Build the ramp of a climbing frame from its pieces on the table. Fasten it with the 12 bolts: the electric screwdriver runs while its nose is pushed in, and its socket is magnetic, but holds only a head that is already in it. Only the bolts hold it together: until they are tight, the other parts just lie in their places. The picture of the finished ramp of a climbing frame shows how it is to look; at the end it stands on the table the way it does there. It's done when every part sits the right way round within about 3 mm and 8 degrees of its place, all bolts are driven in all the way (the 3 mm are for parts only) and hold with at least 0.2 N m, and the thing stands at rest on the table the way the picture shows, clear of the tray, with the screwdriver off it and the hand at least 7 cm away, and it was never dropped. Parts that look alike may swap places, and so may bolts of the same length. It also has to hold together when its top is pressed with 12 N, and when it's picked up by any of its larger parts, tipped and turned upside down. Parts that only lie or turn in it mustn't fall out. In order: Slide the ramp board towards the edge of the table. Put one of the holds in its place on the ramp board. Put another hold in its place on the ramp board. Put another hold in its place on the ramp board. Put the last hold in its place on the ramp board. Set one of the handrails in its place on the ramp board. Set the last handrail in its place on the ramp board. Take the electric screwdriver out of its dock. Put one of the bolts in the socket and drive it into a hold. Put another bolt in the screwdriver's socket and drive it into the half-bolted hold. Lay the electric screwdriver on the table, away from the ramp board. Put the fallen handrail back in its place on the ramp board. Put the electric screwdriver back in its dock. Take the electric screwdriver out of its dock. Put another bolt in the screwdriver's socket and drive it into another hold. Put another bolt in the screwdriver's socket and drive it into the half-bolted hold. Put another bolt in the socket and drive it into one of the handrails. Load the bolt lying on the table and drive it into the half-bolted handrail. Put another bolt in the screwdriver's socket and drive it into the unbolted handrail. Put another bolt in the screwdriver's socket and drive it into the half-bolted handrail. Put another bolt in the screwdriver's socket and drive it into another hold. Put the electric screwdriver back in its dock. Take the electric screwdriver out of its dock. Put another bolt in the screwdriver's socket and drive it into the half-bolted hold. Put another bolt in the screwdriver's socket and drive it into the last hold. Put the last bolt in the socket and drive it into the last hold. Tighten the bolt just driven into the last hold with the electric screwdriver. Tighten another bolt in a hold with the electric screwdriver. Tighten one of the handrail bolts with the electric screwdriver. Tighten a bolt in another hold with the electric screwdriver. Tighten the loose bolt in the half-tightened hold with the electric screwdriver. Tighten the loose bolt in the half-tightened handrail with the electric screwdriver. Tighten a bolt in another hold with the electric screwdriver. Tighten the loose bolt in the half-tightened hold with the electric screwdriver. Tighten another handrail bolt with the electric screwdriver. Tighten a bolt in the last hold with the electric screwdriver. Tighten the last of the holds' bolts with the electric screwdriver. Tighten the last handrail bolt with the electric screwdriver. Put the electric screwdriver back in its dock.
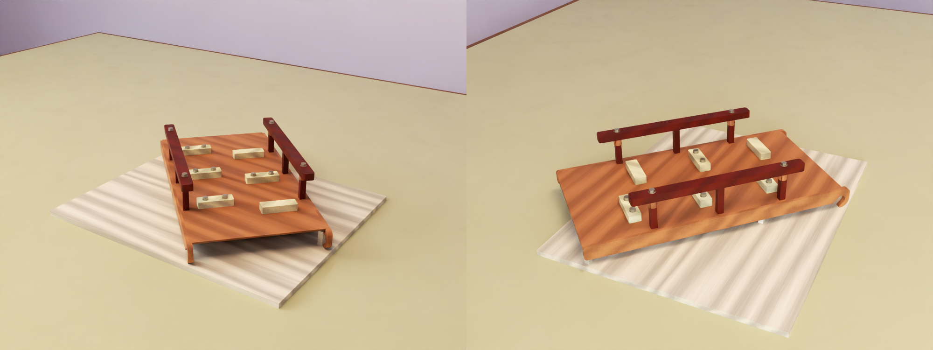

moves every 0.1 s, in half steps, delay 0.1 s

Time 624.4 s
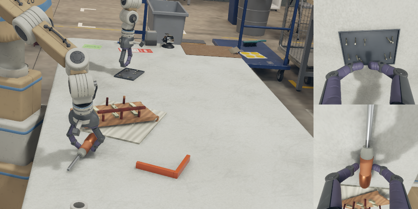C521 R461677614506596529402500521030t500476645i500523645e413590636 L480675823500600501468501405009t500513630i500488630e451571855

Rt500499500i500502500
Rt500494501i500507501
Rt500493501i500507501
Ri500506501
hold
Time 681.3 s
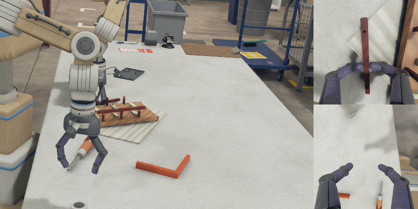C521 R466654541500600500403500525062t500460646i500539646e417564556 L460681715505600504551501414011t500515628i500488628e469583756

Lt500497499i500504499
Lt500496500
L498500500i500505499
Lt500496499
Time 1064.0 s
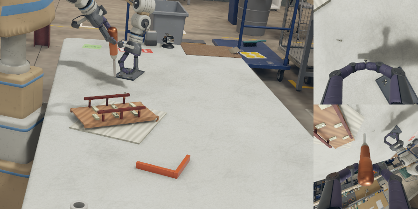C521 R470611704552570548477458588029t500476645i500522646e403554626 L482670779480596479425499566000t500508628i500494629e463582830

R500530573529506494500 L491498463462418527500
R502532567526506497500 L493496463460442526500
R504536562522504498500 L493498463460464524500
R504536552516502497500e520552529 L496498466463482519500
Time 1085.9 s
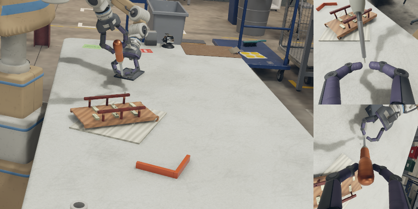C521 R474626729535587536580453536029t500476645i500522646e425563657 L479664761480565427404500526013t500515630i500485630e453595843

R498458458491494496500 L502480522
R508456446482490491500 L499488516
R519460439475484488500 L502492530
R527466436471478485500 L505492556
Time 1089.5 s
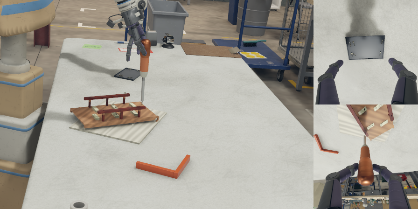C521 R500612677545589497512498599029t500476645i500522646e421542655 L488658818500600500533500595114t500565646i500435647e456565854

hold
hold
hold
hold
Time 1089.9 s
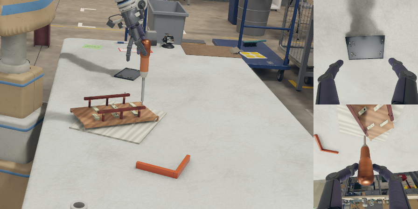C521 R500612677545589497512498599029t500476645i500522646e421542655 L488658818500600500533500595114t500565646i500435647e456565854

hold
hold
hold
hold
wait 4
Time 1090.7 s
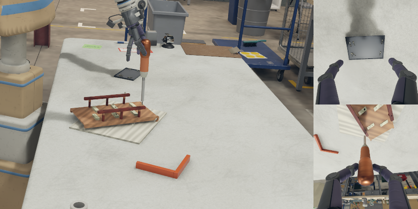C521 R500612677545589497512498599029t500476645i500522646e421542655 L488658818500600500533500595114t500565646i500435647e456565854

hold
hold
hold
hold
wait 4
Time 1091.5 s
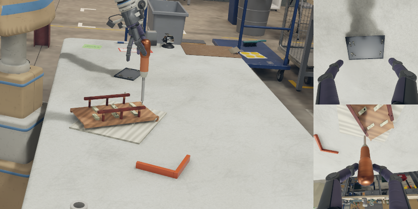C521 R500612677545589497512498599029t500476645i500522646e421542655 L488658818500600500533500595114t500565646i500435647e456565854

hold
R494496499
R492498501
R491500504
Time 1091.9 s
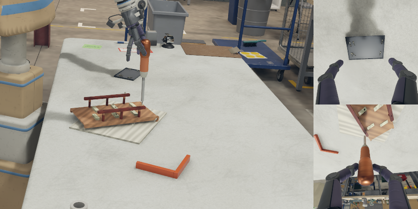C521 R500612678545589497512498599029t500476645i500522646e421542655 L488658818500600500533500595114t500565646i500435647e456565854

R489500504
R489500504
R490500502
R492502501
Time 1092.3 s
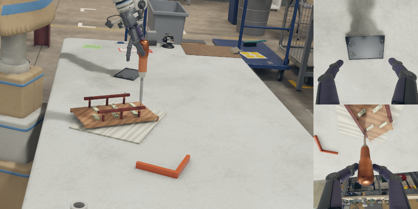C521 R499613679545589497512498599029t500476645i500522646e421542654 L488658818500600500533500595114t500565646i500435647e456565854

hold
R496500499
hold
R496500499
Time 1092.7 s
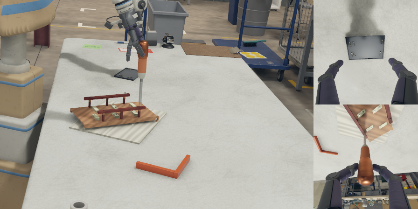C521 R498614679545589497512498599029t500476645i500522646e421543654 L488658818500600500533500595114t500565646i500435647e456565854

hold
R496500499
R496498499
hold
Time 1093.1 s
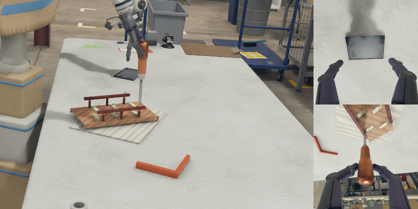C521 R498615679545589497512498599029t500476645i500522646e421543654 L488658818500600500533500595114t500565646i500435647e456565854

hold
hold
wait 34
R494500499
R494504499
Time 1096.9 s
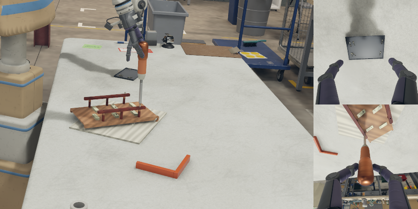C521 R498615679545589497512498599029t500476645i500522646e421543654 L488658818500600500533500595114t500565646i500435647e456565854

R496504499
R495502497
R495502497
R495504497
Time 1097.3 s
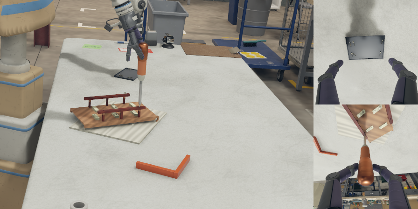C521 R498616679545589497512497599029t500476645i500522646e421544653 L488658818500600500533500595114t500565646i500435647e456565854

R496506499
R498506498
R498506498
hold
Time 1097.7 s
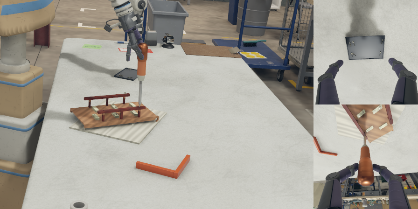C521 R498617679545589497512497599029t500477645i500522646e421544653 L488658818500600500533500595114t500565646i500435647e456565854

hold
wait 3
R495498497
R495494497
hold
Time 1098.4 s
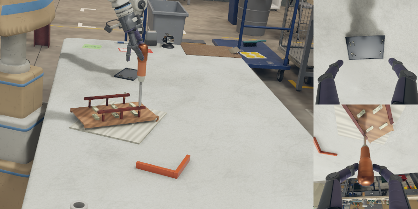C521 R498617679545589497512497599029t500476645i500522646e421545653 L488658818500600500533500595114t500565646i500435647e456565854

R496496499
hold
hold
hold
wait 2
